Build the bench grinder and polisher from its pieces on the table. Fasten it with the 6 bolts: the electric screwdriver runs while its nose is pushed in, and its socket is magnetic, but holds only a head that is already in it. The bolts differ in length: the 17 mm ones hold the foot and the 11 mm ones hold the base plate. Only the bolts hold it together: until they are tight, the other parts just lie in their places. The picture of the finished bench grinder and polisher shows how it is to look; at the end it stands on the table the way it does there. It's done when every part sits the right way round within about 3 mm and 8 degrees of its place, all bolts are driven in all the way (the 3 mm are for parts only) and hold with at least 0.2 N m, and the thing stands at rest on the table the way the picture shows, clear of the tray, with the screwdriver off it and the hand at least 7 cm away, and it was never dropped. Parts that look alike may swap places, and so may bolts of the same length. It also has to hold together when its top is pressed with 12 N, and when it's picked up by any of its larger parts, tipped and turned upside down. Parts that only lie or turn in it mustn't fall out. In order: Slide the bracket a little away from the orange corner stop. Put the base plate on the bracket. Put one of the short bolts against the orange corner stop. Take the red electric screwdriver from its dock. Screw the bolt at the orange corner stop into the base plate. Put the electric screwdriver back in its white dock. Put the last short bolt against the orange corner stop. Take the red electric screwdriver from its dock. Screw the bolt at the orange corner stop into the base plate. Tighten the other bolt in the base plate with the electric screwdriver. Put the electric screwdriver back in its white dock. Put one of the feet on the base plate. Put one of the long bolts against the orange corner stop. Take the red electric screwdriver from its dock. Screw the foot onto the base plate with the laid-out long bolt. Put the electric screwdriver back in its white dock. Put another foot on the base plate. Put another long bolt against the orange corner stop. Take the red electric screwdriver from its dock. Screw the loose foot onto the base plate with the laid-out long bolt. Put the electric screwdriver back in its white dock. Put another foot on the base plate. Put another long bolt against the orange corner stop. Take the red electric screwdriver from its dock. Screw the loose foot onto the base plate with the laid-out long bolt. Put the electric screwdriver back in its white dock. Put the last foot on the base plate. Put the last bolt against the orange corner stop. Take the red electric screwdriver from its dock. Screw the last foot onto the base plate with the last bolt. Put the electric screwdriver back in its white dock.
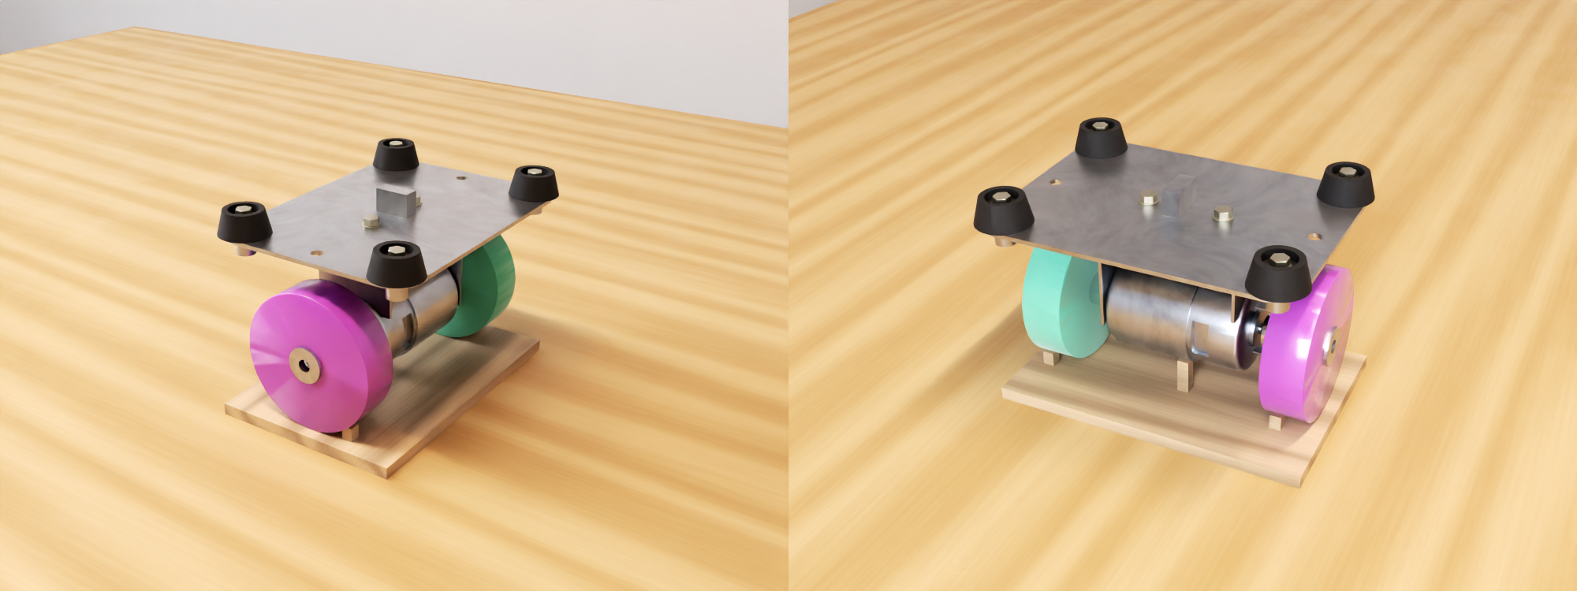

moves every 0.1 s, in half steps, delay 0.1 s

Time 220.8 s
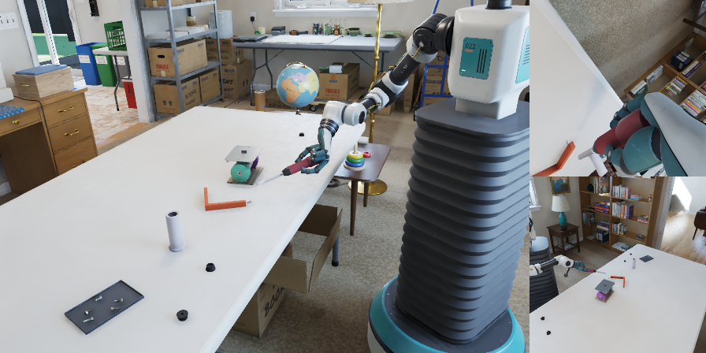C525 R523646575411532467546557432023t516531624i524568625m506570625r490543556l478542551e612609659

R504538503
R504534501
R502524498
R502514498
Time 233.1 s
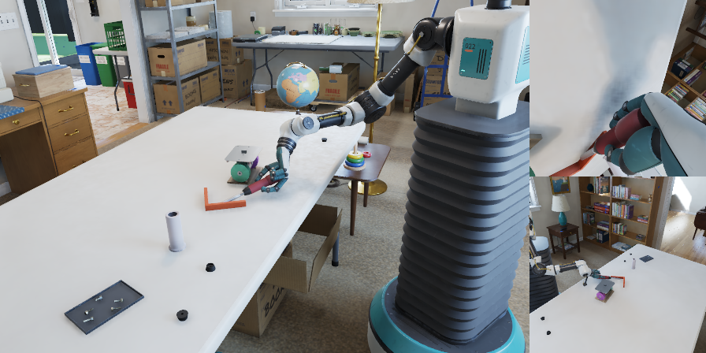C525 R489659572415533459552558438023t516531624i524568625m506570625r490543556l478542551e590615634

R490494498
R490494498
R492494498
R494496499i498491497
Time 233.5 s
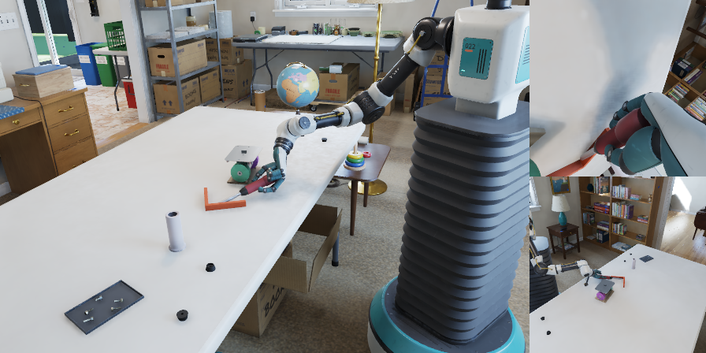C525 R487659572415533459553558438023t516531624i524568625m506570625r490543556l478542551e588615633

R494496499
R495494497
R495494497i498491498
R502494500
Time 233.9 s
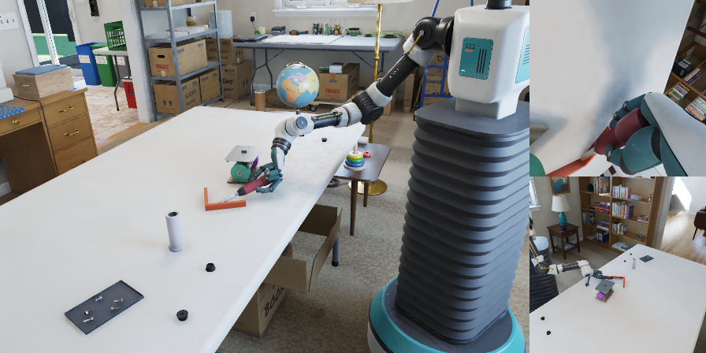C525 R485659571415533459553558438023t516531624i524568625m506570625r490543556l478542551e587614631

R504496499
hold
R502496498
hold
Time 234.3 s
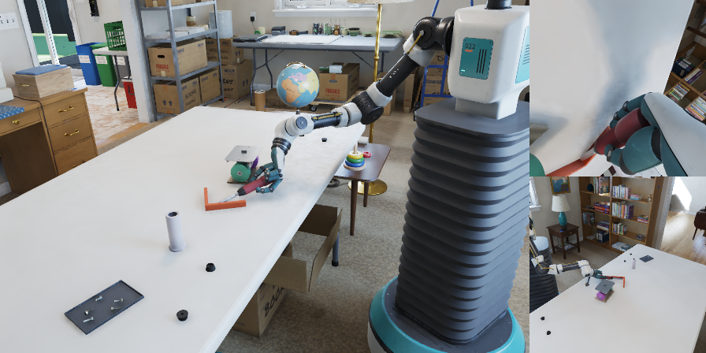C525 R485659571415533459552558438023t516531624i524568625m506570625r490543556l478542551e588614632

Rt500518494
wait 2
R502494500500498500500
R501492504500494498500
R501492506500490498500
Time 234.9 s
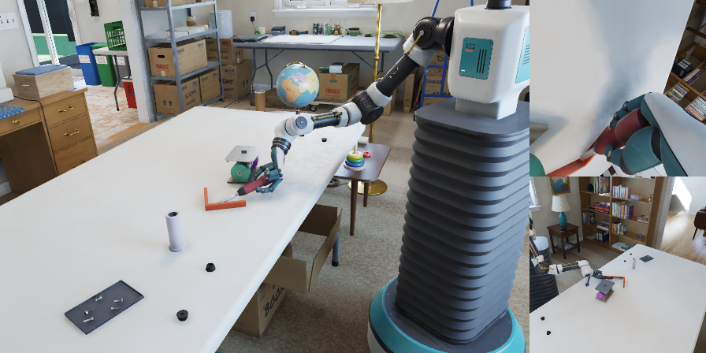C525 R485659572416533457554558439023t516531624i524568625m506570625r490543556l478542551e587614632

R501494506498490500500
R499494504
R498494500500498500500
R498494498t499518494
